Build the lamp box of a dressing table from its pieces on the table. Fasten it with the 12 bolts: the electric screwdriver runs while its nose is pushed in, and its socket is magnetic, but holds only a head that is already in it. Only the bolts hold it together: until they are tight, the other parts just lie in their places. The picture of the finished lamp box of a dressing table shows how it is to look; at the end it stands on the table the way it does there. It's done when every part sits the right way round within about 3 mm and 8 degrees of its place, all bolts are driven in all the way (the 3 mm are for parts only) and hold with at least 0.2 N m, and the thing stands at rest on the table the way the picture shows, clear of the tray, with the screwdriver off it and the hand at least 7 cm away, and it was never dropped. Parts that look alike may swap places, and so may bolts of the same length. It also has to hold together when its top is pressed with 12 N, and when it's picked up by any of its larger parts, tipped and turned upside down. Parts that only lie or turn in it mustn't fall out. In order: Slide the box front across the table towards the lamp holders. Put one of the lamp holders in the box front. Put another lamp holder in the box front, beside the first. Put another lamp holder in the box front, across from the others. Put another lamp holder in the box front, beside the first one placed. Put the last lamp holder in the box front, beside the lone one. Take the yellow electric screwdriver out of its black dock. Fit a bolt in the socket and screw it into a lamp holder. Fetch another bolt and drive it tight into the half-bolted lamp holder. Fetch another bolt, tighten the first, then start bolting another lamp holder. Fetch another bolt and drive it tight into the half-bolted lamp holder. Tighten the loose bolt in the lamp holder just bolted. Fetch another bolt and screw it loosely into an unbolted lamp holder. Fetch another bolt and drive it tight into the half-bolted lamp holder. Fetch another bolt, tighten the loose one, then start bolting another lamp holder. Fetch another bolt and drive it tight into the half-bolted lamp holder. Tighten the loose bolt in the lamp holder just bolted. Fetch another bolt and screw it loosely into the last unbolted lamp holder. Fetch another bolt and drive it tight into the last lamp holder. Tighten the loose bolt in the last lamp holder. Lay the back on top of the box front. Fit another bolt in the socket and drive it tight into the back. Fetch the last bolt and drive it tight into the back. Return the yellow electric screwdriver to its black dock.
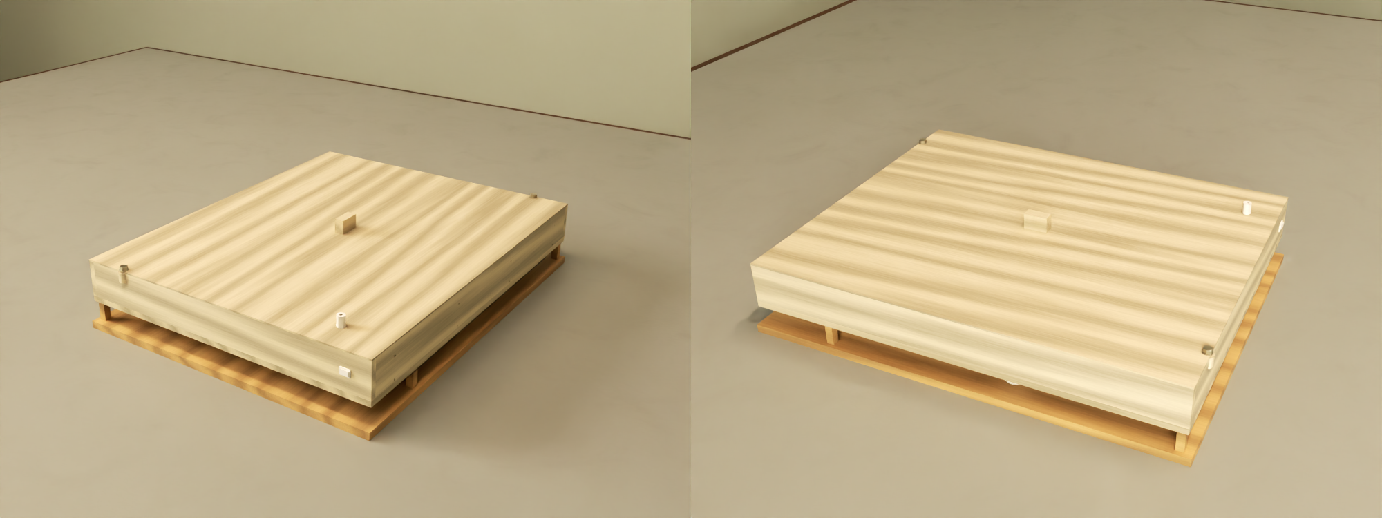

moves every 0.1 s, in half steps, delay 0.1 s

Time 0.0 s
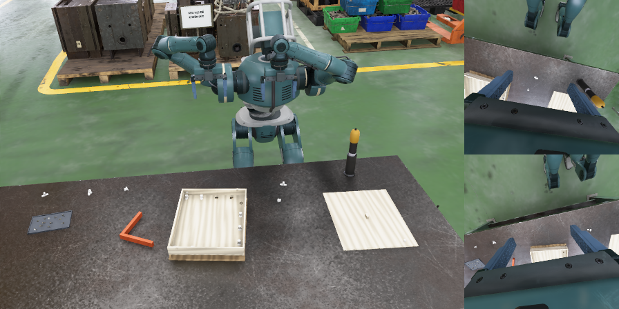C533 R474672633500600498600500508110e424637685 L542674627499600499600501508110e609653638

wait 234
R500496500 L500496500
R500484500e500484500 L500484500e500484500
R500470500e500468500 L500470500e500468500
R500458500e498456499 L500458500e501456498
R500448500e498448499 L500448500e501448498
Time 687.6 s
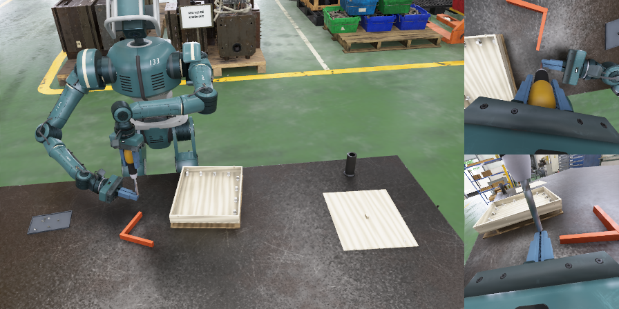C533 R403739558593529480479500402002e303704622 L405703557500600499406500535036e473656590

L500496500
L500494500
L500496500
hold
hold
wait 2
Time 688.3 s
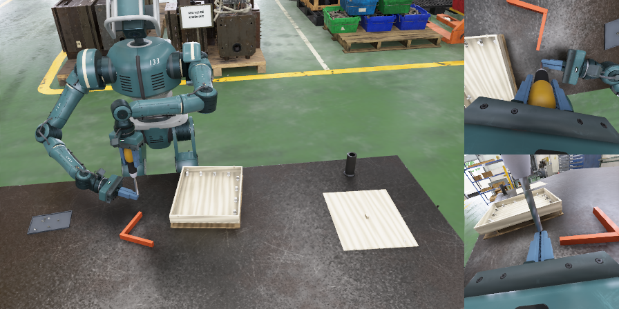C533 R403739558594529480479500402002e303704622 L405702557500600499406500535036e473655590

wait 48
L500498500
L500496500
L500494500
L500490500
L499486502
R500500500499500497500 L497486501
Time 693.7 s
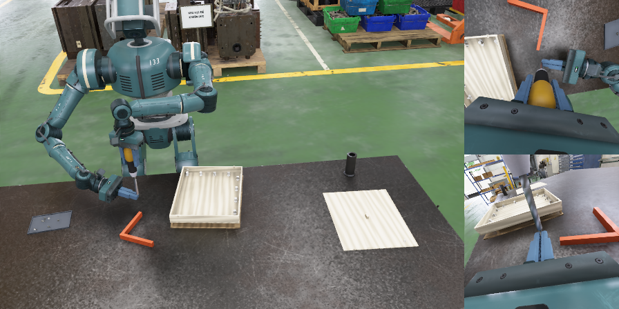C533 R403739558594528480479500402002e303704622 L405701557500600499406500534036e473655590

R501498498497500489500 L496486500
R501494498495500479500 L496486498
R500496500495500475500 L496488498
R498496499495500479500 L498492499
R498498499498500487500
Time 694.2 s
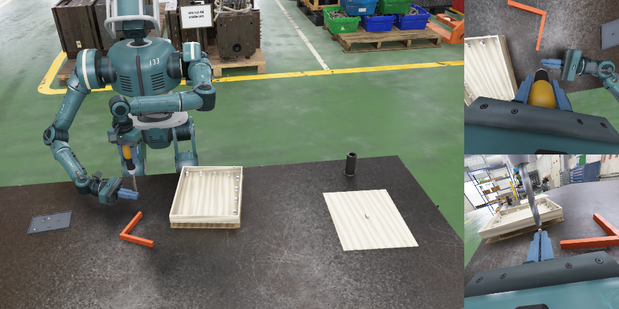C533 R403738558597513480479500402002e308710627 L405698557500600499406500535036e472653590

L500496500
hold
hold
hold
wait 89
L500502500
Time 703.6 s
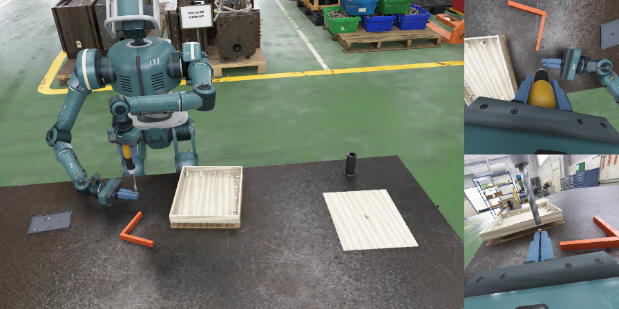C533 R403738558597510480479500402002e310712628 L405697557500600499406500535036e472653590

L500508500
L501512503
L501510503
L499508502
L499506502
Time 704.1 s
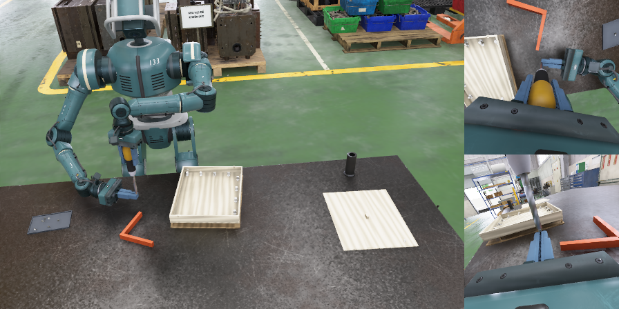C533 R403738558597510480479500402002e310712628 L405700557500600499406500535036e472654590

L500504500
hold
hold
hold
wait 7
R500498500499502497500
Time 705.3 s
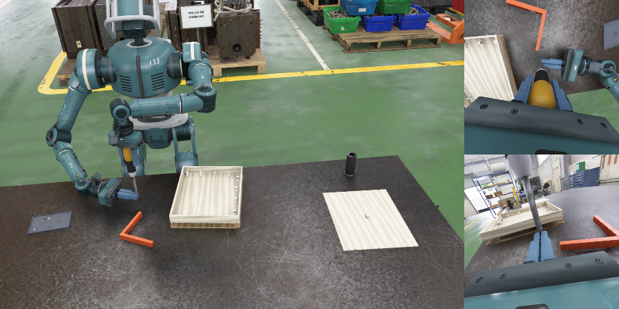C533 R403738558597510480479500402002e310712628 L405701557500600499406500535036e472655590

hold
hold
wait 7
L500504500
L500508500
L500508500
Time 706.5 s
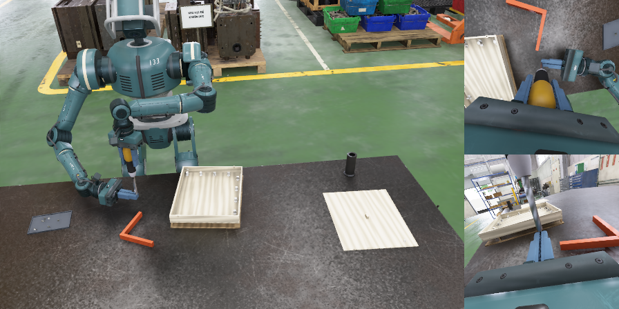C533 R403738558597509479478500402002e310712629 L405701557499600499406500535036e472655590

L500508500
hold
L501506503
hold
hold
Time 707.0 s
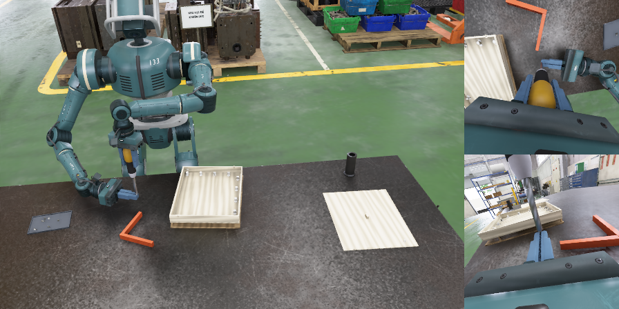C533 R403738558597510479479500402002e310712629 L405702557500600499406500534036e472655590

hold
L500504500
L500502500
L500500500
L500500500
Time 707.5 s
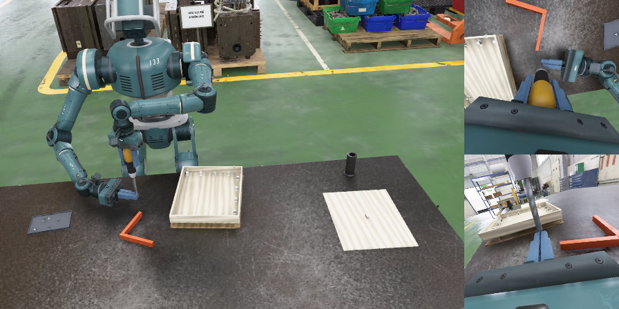C533 R403738558597510479479500402001e310712629 L405701557500600499406500534036e472655590

hold
hold
hold
hold
hold
hold
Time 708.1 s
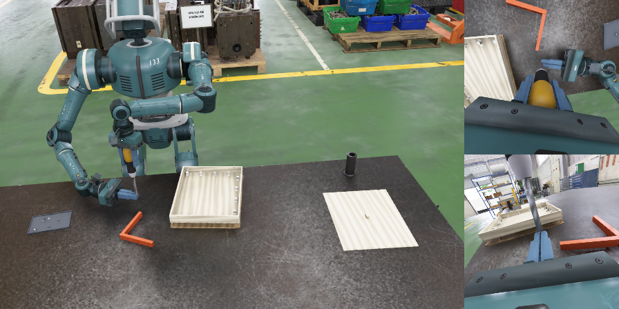C533 R403738558597509479479500402001e310712629 L405701557500600499406500534036e472655590

hold
hold
hold
hold
hold
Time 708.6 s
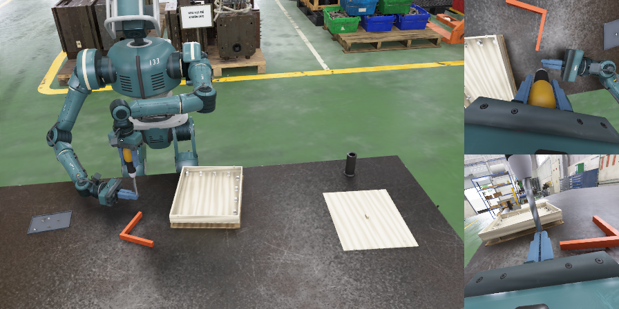C533 R403738558597509479479500402001e310712629 L405701557500600499406500534036e472655590

L500502500
hold
hold
hold
hold
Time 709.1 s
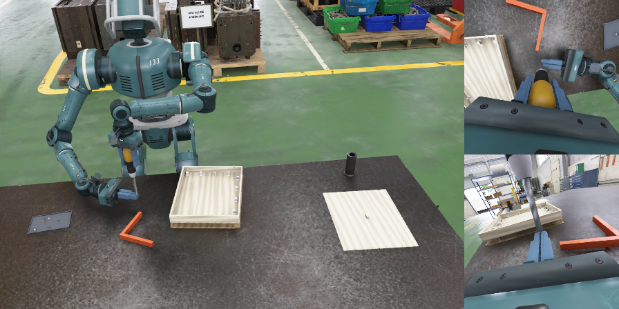C533 R403738558597509479479500402001e310712629 L405701557500600499406500534036e472655590

hold
hold
hold
L500506500
hold
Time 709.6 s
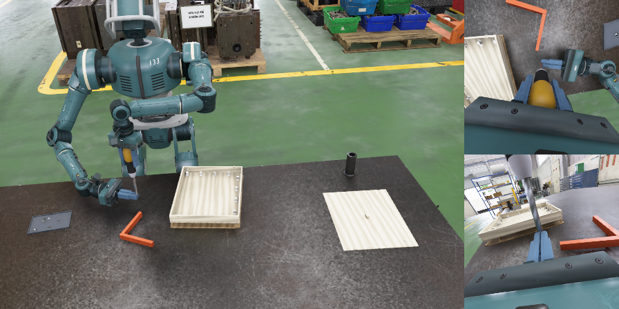C533 R403738558597509479479500402001e310712629 L405701557500600499406500535036e472655590

L500506500
L500506500
hold
hold
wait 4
L499500502
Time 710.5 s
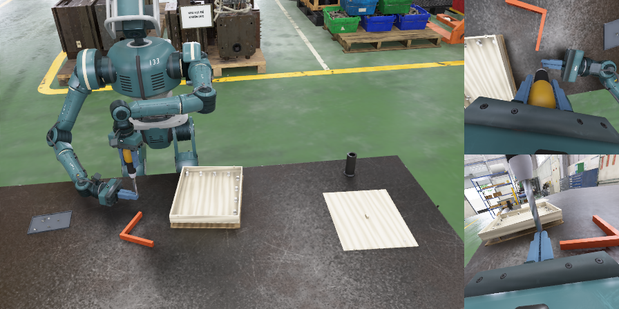C533 R403738558597510479478500402001e310712629 L405702557500600499406500535036e472655590

L499498502
hold
hold
hold
hold
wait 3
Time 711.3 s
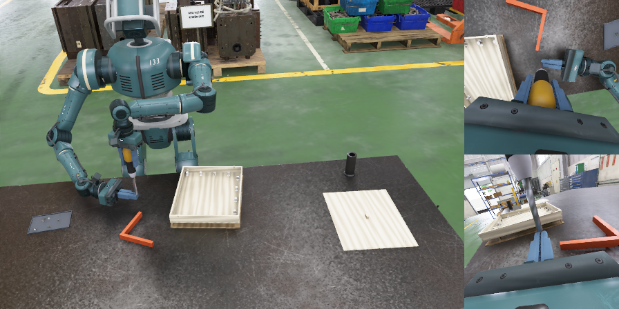C533 R403738558597509479479500402001e310712629 L404701557500600499406500534036e472655590

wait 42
L499500502
L499498502
L499496502
L499496502
L499496502
hold
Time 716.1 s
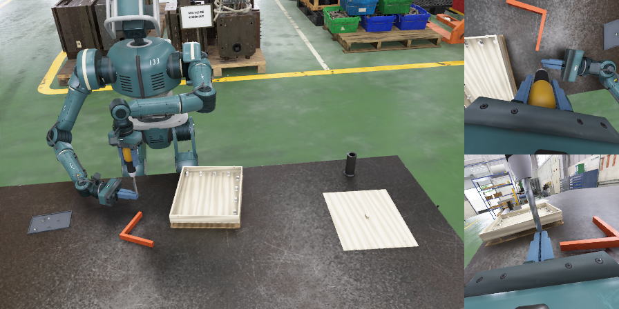C533 R403737558597509479479500402002e310712629 L404701557500600499406501534036e472655590

hold
hold
hold
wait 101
L500496500
L500494500
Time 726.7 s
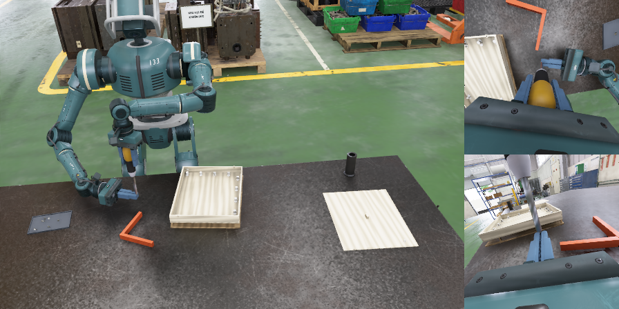C533 R403738558597509479479500402002e310712629 L404701557500600499406500535036e472655590

hold
hold
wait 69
L500496500
L498492499
L498488499
